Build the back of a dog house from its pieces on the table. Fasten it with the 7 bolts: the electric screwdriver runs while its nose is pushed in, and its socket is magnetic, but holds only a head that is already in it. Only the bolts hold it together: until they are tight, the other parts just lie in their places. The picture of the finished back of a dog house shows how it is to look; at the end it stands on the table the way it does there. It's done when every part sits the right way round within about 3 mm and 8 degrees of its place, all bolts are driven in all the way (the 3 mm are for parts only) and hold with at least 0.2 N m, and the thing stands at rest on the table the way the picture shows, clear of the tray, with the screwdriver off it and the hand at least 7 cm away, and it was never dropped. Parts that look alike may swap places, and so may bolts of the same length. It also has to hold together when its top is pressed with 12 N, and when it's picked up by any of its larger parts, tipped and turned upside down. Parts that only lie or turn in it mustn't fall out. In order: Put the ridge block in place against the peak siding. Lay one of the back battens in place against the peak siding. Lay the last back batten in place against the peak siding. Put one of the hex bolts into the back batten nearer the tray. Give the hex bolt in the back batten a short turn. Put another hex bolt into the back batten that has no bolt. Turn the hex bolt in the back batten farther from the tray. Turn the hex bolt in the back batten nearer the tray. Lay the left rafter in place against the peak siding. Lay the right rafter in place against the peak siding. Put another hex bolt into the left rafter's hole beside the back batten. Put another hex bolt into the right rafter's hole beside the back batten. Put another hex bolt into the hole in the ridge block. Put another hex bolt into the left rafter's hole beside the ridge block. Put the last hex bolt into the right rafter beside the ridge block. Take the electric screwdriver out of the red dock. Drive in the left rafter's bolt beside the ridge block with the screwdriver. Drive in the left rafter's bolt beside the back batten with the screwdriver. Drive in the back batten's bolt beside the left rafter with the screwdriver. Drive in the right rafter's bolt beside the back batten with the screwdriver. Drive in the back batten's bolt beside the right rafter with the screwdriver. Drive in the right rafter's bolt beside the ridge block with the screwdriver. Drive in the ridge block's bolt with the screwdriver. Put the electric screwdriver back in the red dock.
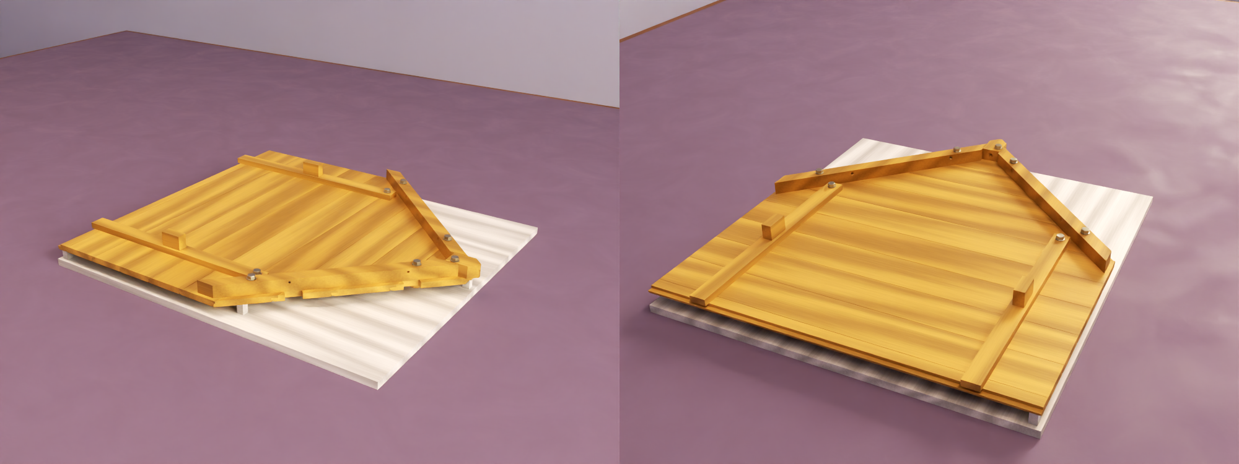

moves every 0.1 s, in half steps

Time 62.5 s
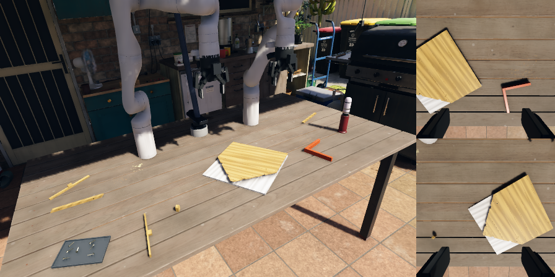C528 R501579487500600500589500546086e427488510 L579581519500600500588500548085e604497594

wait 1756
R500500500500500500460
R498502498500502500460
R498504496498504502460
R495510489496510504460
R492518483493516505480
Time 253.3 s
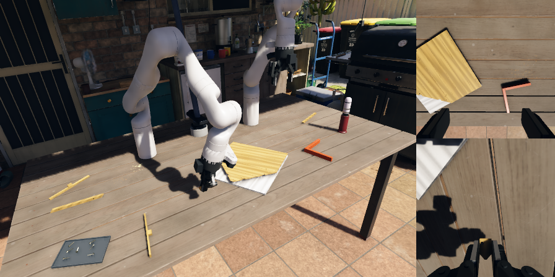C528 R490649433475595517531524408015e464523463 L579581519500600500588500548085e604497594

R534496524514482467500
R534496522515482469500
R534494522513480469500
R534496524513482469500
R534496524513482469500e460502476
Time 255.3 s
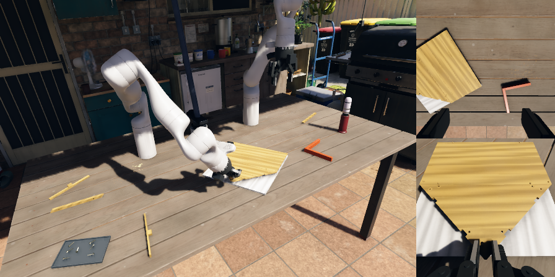C528 R517651453534577554584501446015e435538436 L579581519500600500588500548085e604497594

R500508500
hold
hold
hold
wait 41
R500502500
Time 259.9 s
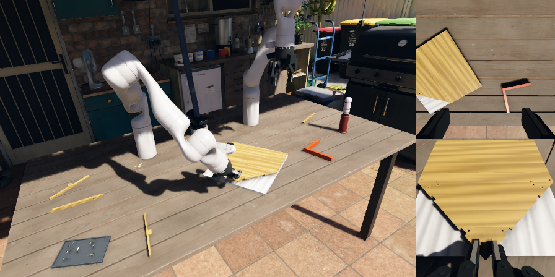C528 R517652453534577554584501446015e435539436 L579581519500600500588500548085e604497594

R500504500
R498506500
R498506500
R500504500
hold
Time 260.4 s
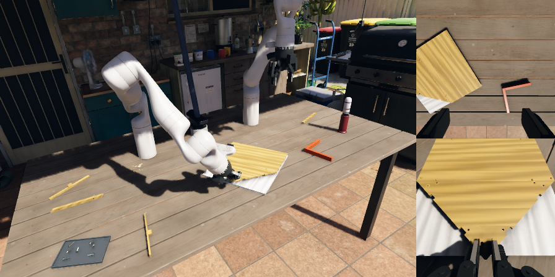C528 R517653453534577554584501446015e435540435 L579581519500600500588500548085e604497594

R500502500498500500500
hold
hold
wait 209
R500500500500500500514
R500500500500500500512
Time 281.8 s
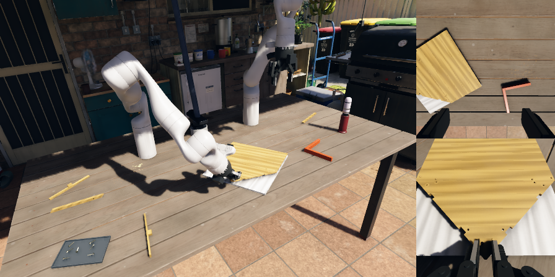C528 R517653453534577554584500446015e435540435 L579581519500600500588500548085e604497594

hold
hold
hold
R500496500
R500490500
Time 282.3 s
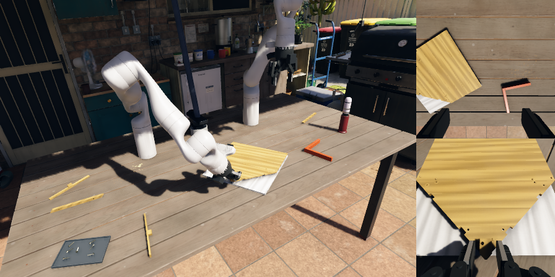C528 R517653453534577554584501446028e435539435 L579581519500600500588500548085e604497594

R500478500
R498466500
R495466493500504502500
R489474487502510504500
R480490480503518506500e489478511
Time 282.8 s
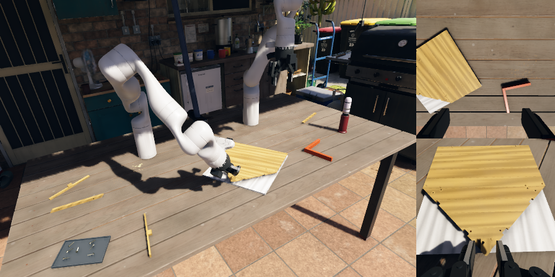C528 R516646452535578553582502443027e433534438 L579581519500600500588500548085e604497594

R471498469501526510493
R466502462501530512500
R462502460503534512500
R460504458502536514500
R460502458501536514500
